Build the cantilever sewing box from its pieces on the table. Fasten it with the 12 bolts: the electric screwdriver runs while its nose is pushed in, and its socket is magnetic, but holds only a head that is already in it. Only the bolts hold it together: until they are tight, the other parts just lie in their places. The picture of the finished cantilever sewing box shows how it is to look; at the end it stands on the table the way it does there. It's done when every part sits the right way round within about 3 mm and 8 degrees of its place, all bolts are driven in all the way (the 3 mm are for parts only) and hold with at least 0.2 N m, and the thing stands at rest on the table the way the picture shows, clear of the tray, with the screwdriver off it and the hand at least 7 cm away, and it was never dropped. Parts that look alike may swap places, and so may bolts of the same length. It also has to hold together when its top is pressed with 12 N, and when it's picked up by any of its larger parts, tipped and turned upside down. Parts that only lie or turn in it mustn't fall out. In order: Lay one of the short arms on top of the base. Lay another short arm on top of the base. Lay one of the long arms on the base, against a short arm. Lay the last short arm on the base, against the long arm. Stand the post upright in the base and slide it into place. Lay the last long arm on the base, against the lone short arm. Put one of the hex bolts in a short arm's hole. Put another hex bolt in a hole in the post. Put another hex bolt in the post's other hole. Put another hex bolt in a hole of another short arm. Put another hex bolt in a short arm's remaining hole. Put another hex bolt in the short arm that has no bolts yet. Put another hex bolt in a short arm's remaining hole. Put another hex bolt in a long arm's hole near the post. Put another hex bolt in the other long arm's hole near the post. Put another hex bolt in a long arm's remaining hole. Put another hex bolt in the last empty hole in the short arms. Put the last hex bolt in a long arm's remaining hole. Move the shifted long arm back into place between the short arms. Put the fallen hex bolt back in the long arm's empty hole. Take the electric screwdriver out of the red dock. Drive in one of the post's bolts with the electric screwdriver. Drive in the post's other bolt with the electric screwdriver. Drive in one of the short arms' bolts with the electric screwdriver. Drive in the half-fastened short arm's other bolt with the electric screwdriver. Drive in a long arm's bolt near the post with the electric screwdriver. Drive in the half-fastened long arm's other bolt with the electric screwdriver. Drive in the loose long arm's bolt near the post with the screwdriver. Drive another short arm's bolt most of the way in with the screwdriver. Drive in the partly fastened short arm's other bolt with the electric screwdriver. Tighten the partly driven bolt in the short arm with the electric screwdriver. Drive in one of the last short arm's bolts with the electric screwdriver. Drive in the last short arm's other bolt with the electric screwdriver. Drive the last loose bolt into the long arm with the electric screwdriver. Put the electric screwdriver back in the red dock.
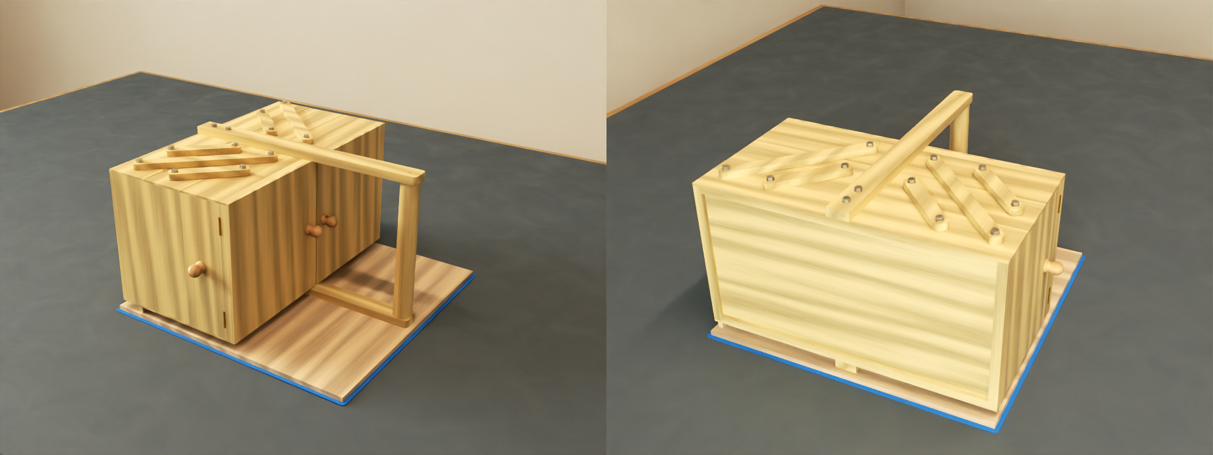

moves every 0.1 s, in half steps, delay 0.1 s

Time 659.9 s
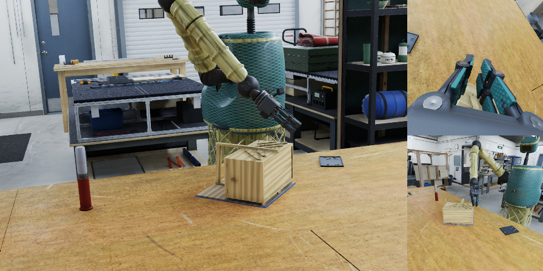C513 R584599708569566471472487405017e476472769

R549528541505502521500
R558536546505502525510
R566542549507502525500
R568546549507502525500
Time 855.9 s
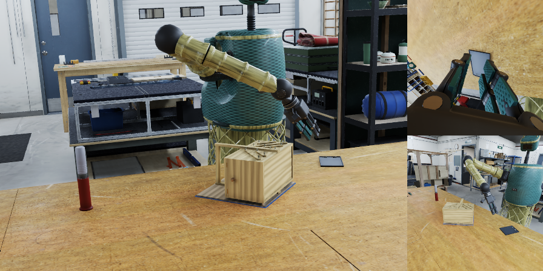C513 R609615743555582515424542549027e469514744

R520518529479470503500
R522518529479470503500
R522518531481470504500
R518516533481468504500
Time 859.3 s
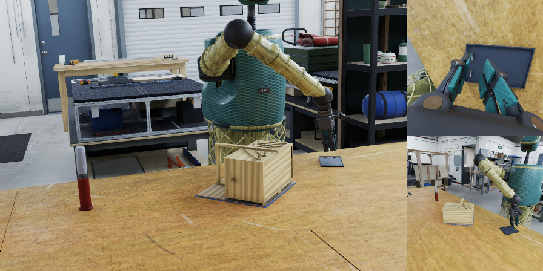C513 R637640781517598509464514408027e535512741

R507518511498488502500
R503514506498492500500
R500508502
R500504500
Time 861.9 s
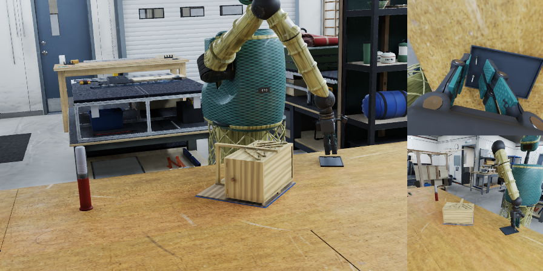C513 R638644783515599508471512405027e566486766

hold
hold
hold
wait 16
R500500500500500500495
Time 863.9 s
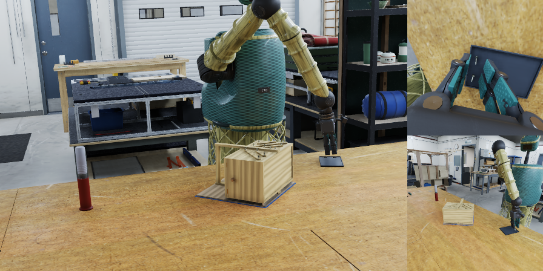C513 R638644783515599508471512405027e566485766

R500502500500502500500
R500504498500502500485e495508491
R500508498500502500500
R498512498500504500500
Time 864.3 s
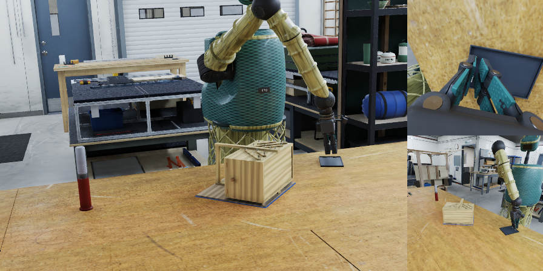C513 R638645783515599508471512405011e566486766

R498512500
R500510502500502500500
R500510502
R500510500
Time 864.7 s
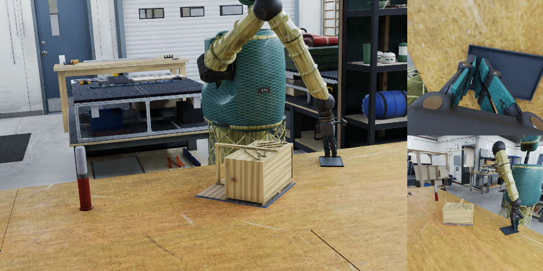C513 R638647783515599508469512406011e568487766

R500508500
R500508498
R500506498
R500506500
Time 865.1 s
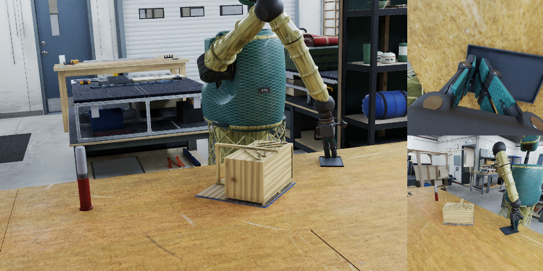C513 R638649783515599508469512406011e569488766

R500500500
hold
hold
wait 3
R500500500500500500503
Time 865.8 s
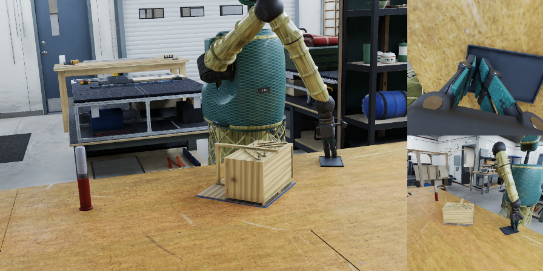C513 R638649783515599508468512406011e569489766

hold
R500500502500500500496
R500500500
R500500498
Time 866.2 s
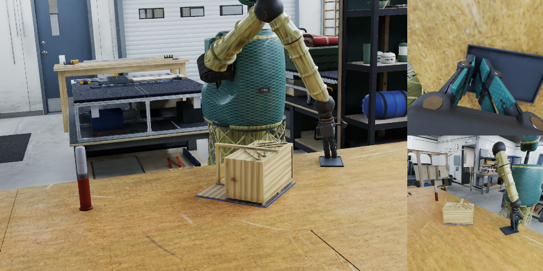C513 R638649783515599508468512406007e569489766

R499500496
R499500496
R499498494
R497498494
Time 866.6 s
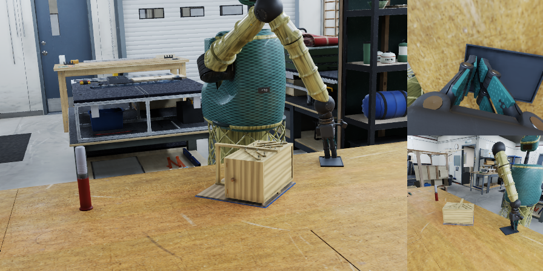C513 R638649782515599508468512406008e569489765

R497500496
R498502498
hold
R500500500500500500503
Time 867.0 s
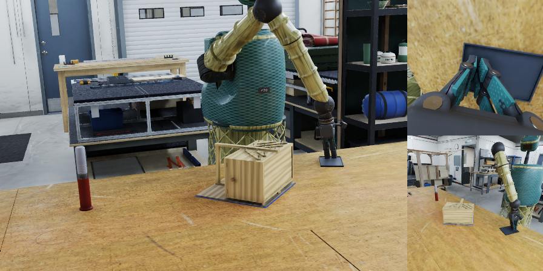C513 R637649781515599508468512406008e568489764

hold
hold
hold
hold
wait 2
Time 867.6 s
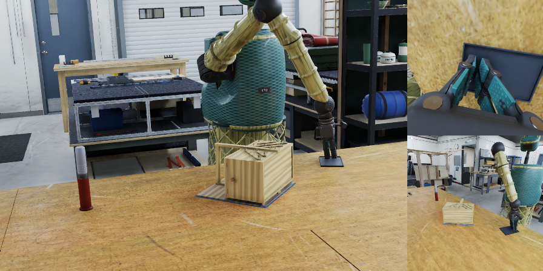C513 R637649781515599508468512406011e568489764

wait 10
R500496500
R502490500498500500505
R500486500496506501500
R498484502494514503500
R498488502496512503500e515478526
